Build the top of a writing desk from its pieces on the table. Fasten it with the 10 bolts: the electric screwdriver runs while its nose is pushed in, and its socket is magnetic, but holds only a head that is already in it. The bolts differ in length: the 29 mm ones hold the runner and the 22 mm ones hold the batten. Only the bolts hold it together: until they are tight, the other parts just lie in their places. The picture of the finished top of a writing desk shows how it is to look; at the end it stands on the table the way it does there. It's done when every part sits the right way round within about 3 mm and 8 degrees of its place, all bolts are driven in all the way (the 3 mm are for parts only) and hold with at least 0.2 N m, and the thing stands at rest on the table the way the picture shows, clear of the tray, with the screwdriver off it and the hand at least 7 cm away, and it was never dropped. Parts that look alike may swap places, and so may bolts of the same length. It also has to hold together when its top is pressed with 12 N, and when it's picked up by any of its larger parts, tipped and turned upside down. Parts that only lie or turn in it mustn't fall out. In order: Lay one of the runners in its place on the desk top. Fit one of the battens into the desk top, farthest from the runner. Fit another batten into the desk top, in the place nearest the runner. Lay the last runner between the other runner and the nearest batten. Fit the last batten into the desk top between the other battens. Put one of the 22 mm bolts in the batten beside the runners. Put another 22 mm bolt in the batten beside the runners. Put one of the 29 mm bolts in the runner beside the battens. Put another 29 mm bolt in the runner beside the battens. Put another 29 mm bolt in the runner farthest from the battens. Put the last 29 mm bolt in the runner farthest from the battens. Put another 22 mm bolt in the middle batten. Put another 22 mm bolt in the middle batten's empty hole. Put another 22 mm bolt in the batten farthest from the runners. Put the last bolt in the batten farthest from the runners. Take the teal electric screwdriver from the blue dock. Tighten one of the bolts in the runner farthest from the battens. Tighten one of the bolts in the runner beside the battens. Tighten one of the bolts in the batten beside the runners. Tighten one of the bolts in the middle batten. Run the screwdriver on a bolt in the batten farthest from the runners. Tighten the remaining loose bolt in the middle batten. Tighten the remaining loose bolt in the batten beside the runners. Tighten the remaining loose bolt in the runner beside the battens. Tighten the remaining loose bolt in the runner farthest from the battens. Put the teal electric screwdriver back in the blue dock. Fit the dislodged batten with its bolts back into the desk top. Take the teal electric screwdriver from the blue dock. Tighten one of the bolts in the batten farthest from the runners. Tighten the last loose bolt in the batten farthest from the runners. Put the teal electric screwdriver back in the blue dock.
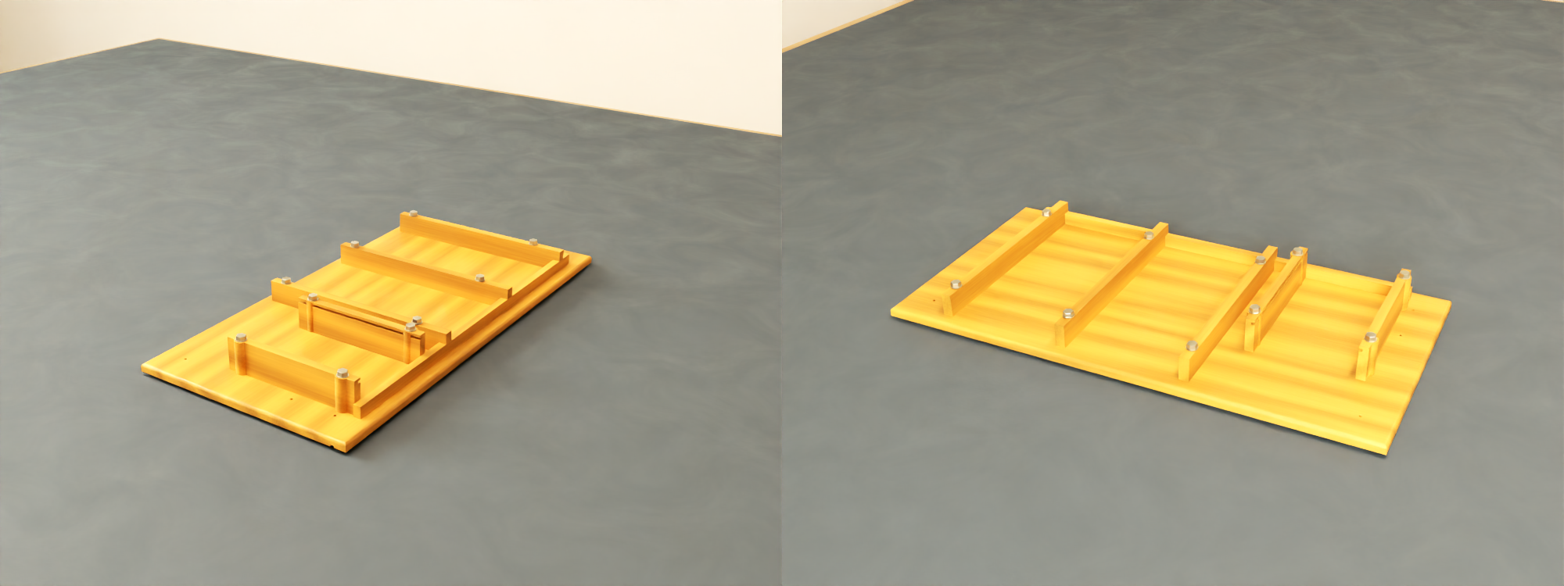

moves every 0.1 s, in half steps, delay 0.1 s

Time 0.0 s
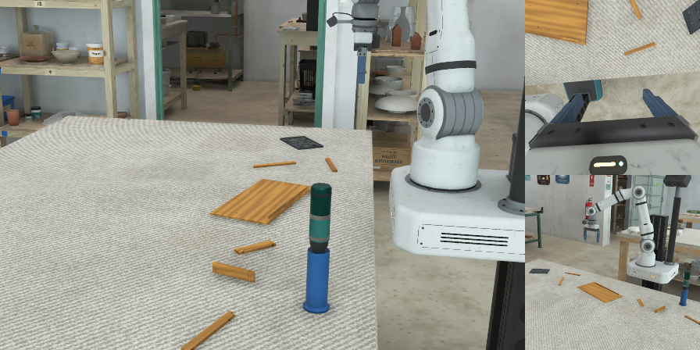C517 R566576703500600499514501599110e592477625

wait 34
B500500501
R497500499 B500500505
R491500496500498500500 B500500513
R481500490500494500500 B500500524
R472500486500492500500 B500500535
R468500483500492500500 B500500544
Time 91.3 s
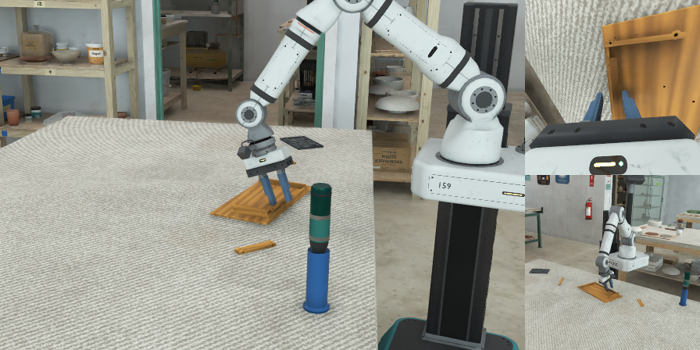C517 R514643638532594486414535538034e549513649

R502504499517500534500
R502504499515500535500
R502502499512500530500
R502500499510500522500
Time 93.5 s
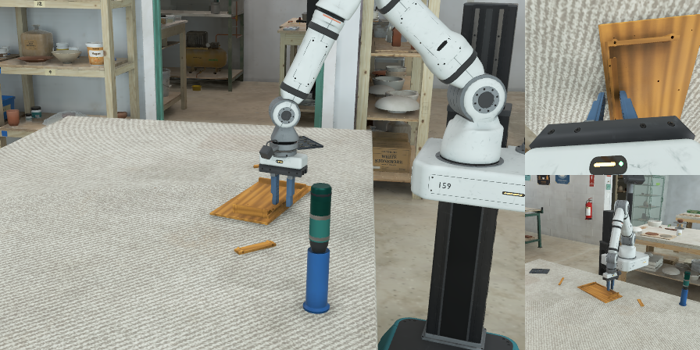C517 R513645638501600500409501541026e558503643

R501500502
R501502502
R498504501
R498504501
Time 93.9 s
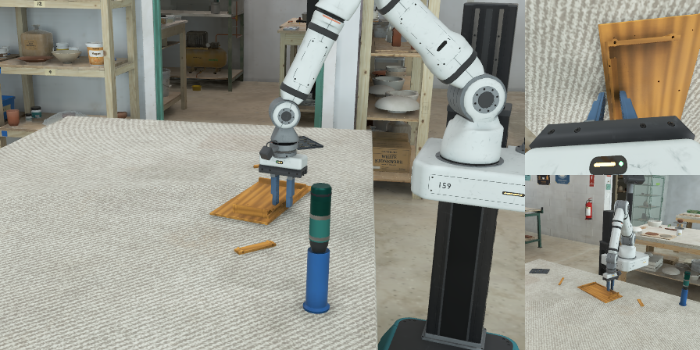C517 R513645638501600500409501541026e558504643

R501504502
hold
hold
R500500500500500500495
hold
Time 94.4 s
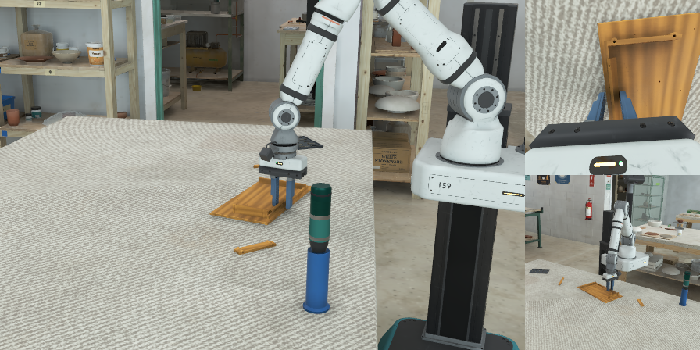C517 R513646638501600500409501541026e557504643

hold
hold
R499498498500500500495
hold
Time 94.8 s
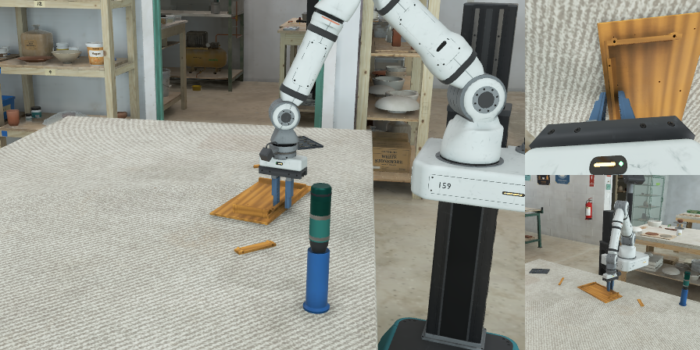C517 R513646638501600500409501541016e557504643

R500500500
R501500502500500500494
hold
hold
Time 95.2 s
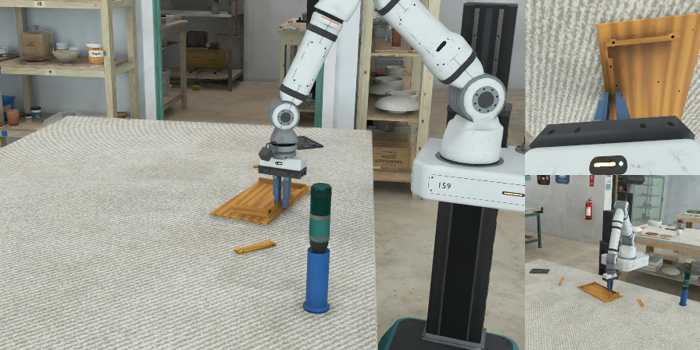C517 R513646638501600500409501541011e557504643

hold
R502500499500500500508
hold
hold
hold
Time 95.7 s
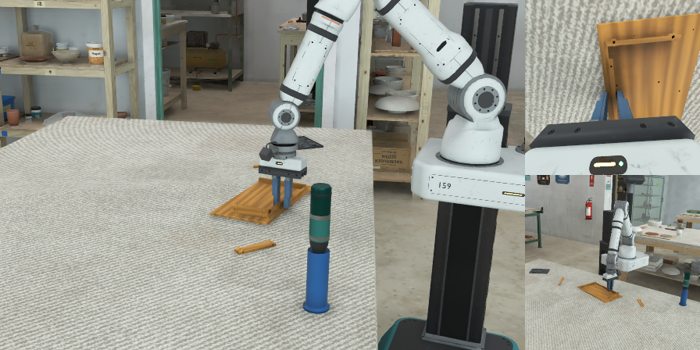C517 R513646638500600500409500541019e557504643

hold
R501496502
R499492503
R498490501
R497488502
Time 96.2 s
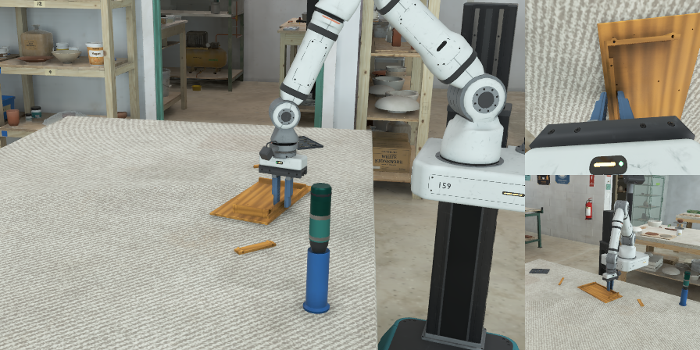C517 R513645638501600500409500541019e558503643

R497488502
R497492502
R497498499
hold
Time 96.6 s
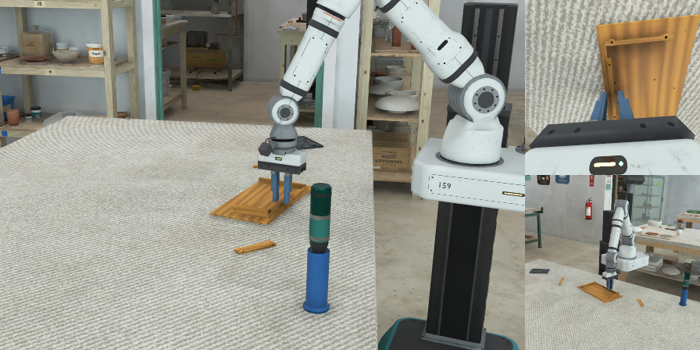C517 R513643639500600500409500541019e559503644

hold
R500500500500500500493
hold
hold
hold
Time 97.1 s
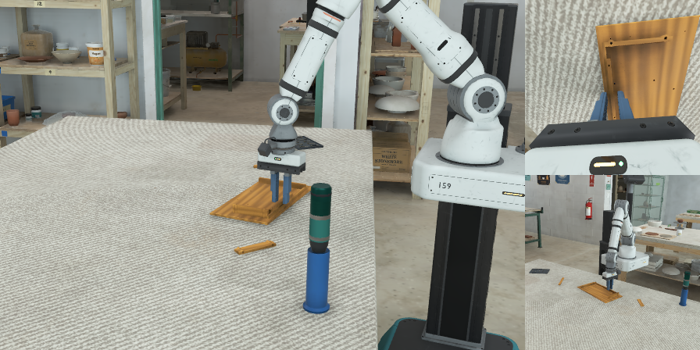C517 R512643638501600500409500541012e559503643

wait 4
R500502500500500500495
hold
R500500500
hold
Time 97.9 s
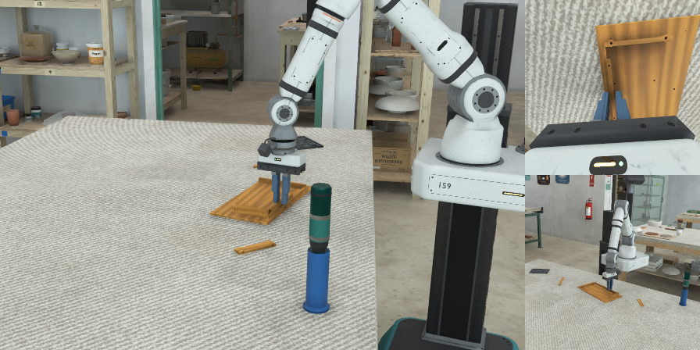C517 R512643638501600500409500541010e558503643

R500500500500500500497
R500500500
hold
R500498500500500500507
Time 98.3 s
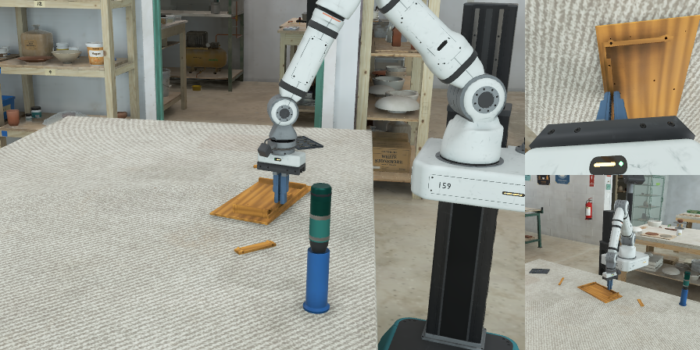C517 R512643638501600500409500541005e558503643

hold
R500500500
hold
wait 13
R500496500
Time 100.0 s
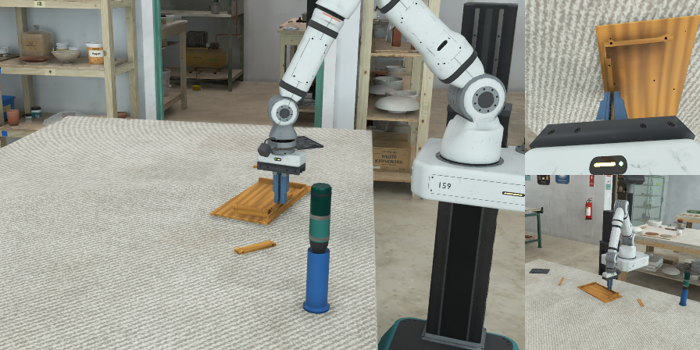C517 R512643638501600500409500541005e558503643

R500492500
R499484503500502500500
R499478503500506500500
R496474505500514500500
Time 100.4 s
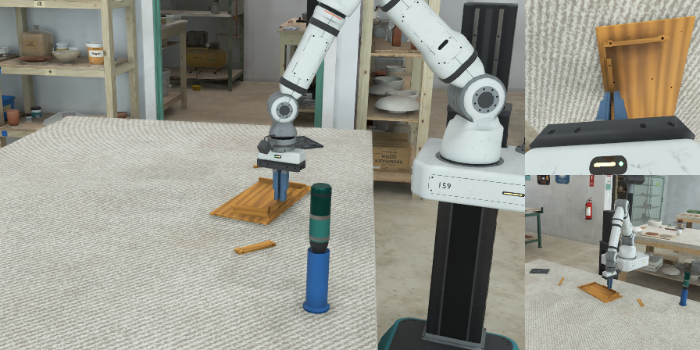C517 R512640639500600500409500543005e560501644

R491476505500526500500
R487480505500540500500
R483488507500552500500
R480494509500558500500
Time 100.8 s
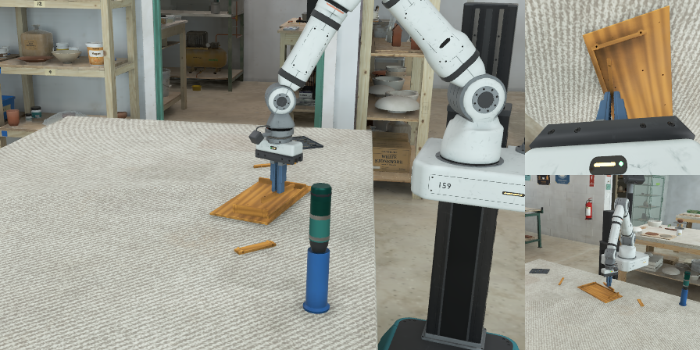C517 R509636640500600500425500566005e562500645

R480498509500562500500
R480498509500564500500
R480498509500564500500
R479498507498562501500
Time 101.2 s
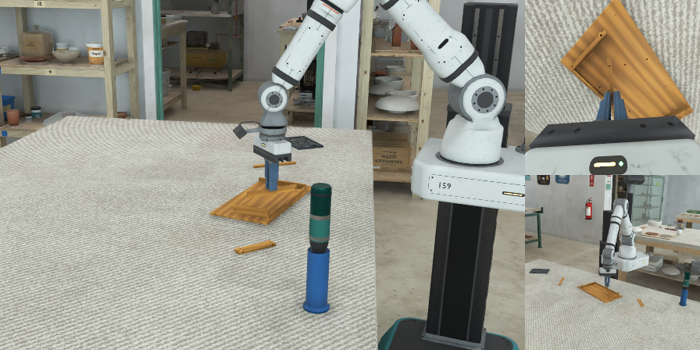C517 R505636641501600500457500590005e561501645

R479500507498562501500
R480500509500562500500
R481500511500564500500
R483500510500560500500
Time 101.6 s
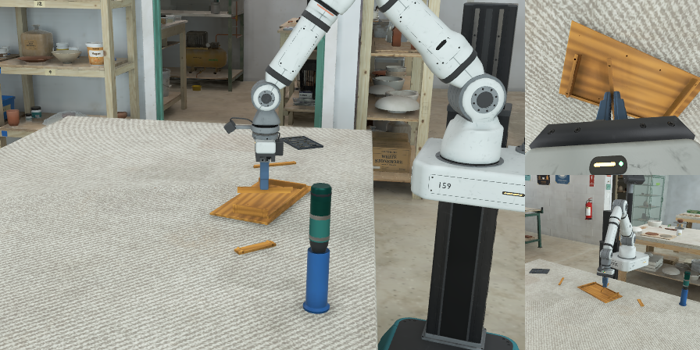C517 R499636643500600499508501600005e558503647

R484500509500552500500
R488502507500540500500
R490502503500528500500
R494500501500516500500
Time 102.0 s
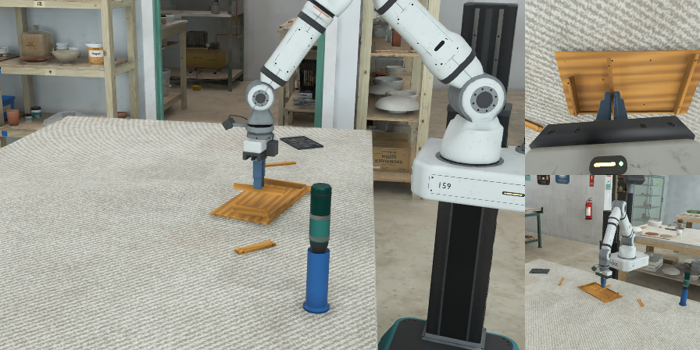C517 R496636644500600499538501593005e557504648

R498500501
R500500500500502500500
hold
hold
hold
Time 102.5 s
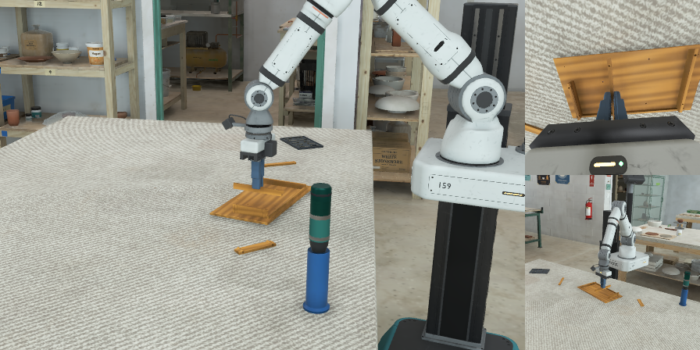C517 R496636644500600499541501591005e557505648

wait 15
R501506502
R501512502
R501520502
R498524501
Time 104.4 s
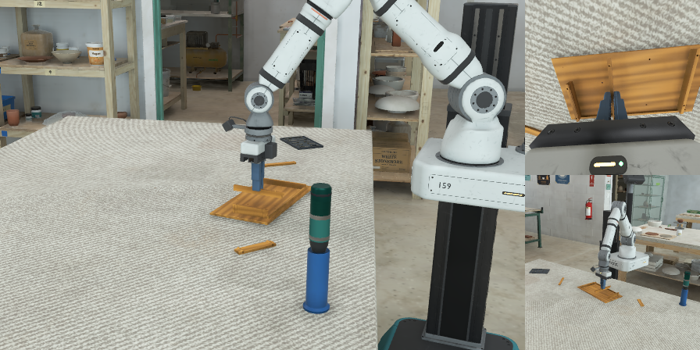C517 R496639645500600499541501591005e555506648

R498522501
R500518500
R500512500
R502506499
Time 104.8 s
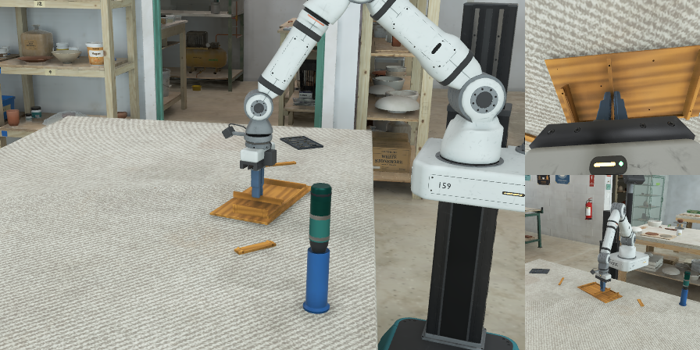C517 R496642645500600499541501591005e554508648

R502504499
hold
R500504500
hold
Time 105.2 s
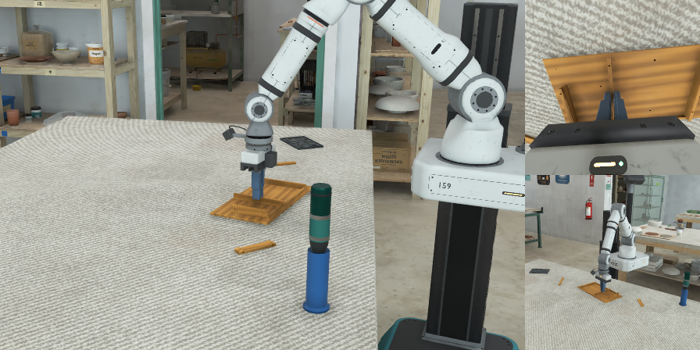C517 R496643645500600499541501591005e553509648

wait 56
R500500500500500500514
R500500500500500500507
hold
hold
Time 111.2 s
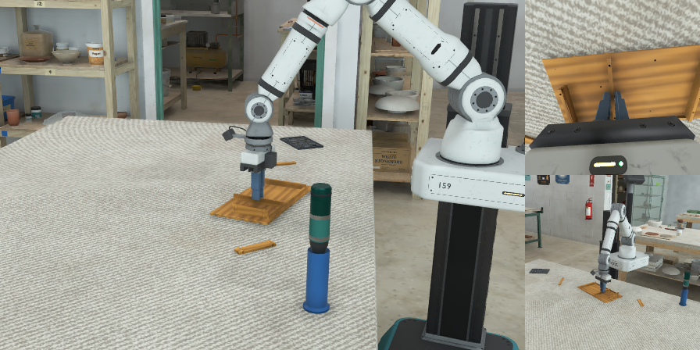C517 R496643645500600499541501591012e553509648

R502496499
R503488501
R501480502
R500478500
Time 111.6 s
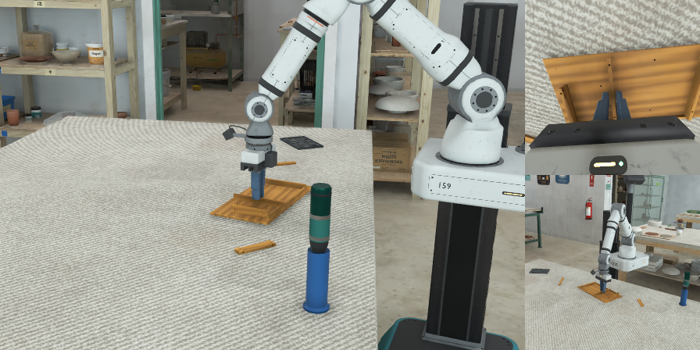C517 R496642645500600499541501591012e554507648

R500480500
R500484500
R498484497503500501500
R496478489508500502500
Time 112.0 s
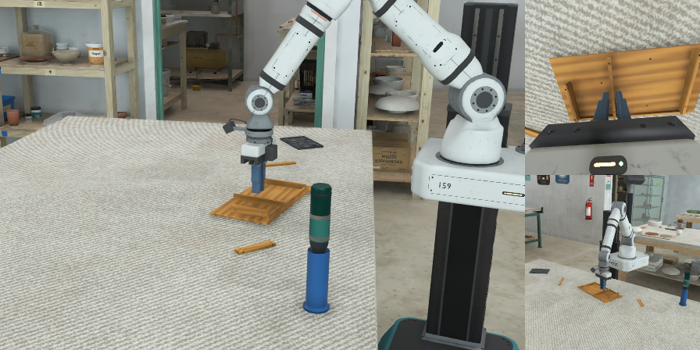C517 R496638645500600499541501591012e556506648

R495474475514498504528
R495474457520498507500
R489478440526498511500
R484480422532496517500
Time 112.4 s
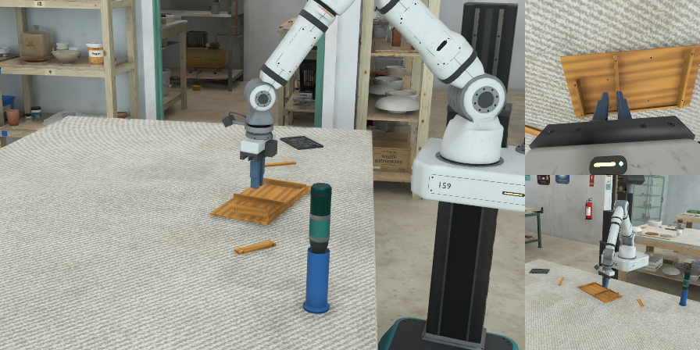C517 R495634640497600509540493591018e558503642

R483486411531494524500
R484492408526492531500
R484498408519490535500
R485504408511486537500
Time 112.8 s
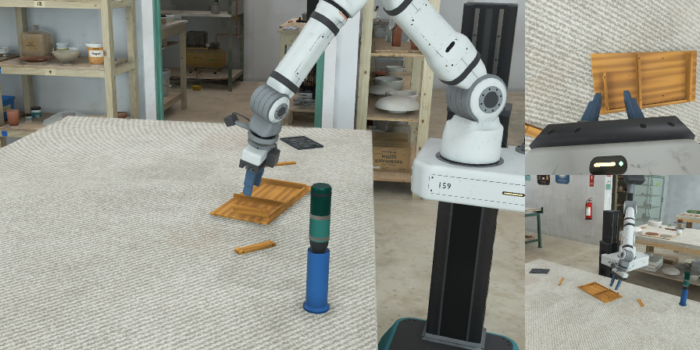C517 R491631622480593530539480590040e562504626

R484510406503484539500
R484514408496482539500
R485520415490480535500
R488528424488480527500
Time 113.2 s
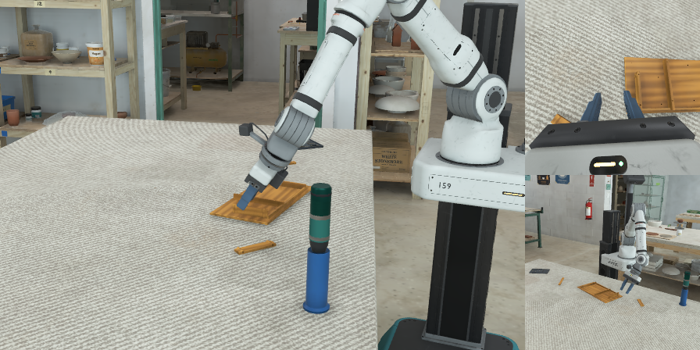C517 R487632602452583530533486593040e565507613

R492528440487484521500
R494522460490488515500
R495512478493492508500
hold
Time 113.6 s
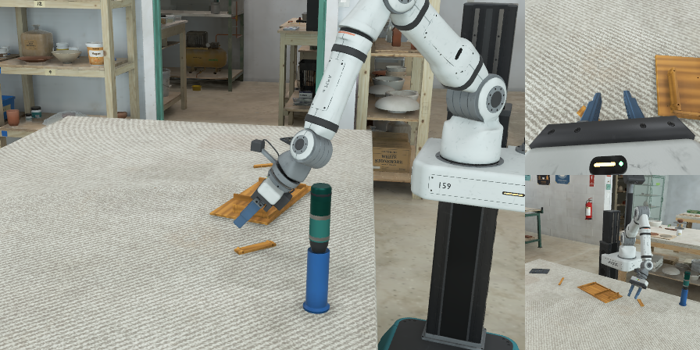C517 R485637588436575516522499597040e564512606

hold
hold
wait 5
R499500498
hold
